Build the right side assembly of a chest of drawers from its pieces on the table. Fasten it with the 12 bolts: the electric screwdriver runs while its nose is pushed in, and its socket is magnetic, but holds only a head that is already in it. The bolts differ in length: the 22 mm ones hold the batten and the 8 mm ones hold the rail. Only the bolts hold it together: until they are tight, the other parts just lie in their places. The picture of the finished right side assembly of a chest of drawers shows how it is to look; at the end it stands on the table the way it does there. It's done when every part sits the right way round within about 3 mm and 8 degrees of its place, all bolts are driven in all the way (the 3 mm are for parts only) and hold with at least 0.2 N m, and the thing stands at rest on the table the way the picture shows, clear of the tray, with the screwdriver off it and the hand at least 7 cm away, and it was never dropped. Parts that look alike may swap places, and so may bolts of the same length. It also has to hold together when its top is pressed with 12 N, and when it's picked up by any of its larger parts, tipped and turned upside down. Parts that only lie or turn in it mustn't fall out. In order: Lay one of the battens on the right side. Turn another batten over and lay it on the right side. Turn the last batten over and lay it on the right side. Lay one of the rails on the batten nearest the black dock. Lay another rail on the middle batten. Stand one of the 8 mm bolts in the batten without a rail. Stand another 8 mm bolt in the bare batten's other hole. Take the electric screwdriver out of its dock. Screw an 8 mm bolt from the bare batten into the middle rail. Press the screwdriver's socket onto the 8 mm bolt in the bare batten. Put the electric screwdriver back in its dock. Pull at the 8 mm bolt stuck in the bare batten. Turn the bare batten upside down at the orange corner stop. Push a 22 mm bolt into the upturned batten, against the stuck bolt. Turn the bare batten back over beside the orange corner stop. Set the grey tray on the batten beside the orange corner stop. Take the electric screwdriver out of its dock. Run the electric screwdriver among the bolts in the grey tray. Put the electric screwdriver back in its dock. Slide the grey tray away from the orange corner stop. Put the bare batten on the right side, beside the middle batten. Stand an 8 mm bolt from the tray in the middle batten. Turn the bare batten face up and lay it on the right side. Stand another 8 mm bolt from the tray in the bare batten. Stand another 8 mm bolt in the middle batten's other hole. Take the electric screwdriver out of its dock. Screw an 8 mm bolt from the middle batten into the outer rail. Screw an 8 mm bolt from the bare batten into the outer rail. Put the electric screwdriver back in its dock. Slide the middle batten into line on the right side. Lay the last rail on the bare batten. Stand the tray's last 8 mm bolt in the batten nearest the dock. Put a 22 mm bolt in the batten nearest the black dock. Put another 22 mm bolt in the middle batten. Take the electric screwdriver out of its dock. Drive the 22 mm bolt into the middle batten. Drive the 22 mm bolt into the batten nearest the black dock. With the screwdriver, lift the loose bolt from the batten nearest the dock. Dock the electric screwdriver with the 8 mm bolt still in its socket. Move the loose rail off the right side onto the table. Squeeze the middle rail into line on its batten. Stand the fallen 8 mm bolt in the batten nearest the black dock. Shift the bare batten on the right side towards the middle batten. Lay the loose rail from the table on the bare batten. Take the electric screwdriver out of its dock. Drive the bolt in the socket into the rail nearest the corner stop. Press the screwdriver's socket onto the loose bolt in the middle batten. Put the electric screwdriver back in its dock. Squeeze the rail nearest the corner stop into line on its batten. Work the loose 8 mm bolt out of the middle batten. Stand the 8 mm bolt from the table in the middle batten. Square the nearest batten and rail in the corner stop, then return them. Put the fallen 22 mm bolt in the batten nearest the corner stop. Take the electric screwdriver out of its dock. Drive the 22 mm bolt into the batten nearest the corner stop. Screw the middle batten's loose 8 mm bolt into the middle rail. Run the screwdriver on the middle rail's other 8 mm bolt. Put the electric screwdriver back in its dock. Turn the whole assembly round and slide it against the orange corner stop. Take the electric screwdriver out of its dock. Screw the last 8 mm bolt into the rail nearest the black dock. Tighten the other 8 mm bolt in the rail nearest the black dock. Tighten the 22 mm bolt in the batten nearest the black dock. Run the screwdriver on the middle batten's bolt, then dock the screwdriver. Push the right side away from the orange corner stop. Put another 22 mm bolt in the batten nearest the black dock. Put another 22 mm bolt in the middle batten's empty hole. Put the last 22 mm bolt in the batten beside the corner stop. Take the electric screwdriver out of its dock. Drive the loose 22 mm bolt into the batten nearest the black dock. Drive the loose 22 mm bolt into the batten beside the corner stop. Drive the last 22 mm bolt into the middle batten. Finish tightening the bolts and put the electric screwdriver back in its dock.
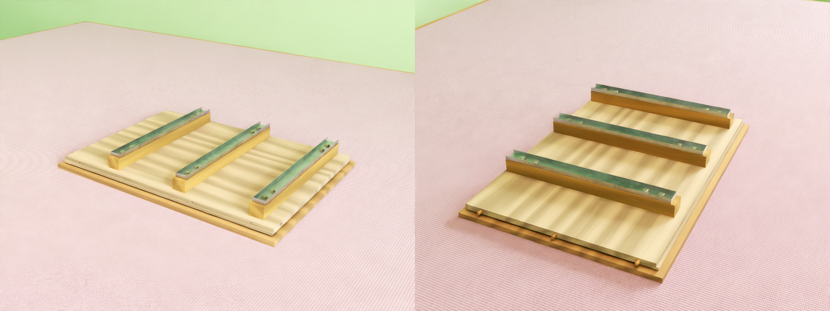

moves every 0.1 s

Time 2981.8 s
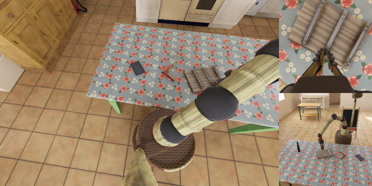C566 R660702362485598513574502568011e605564308

hold
hold
hold
hold
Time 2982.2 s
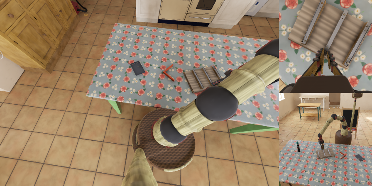C566 R660702362485598513574502568011e605564308

hold
hold
hold
hold
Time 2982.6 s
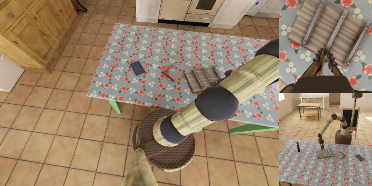C566 R660702362485598513574502568011e605564308

hold
hold
hold
hold
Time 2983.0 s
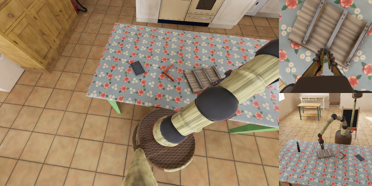C566 R660702362485598513574502568011e605564308

hold
hold
hold
hold
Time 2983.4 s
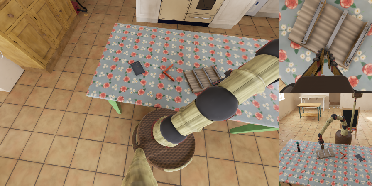C566 R660702362485598513574502568011e605564308

hold
hold
hold
hold
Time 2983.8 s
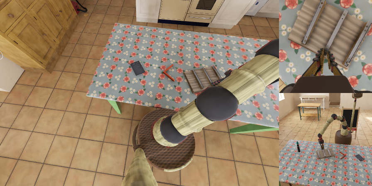C566 R660702362485598513574502568011e605564308

hold
hold
hold
hold
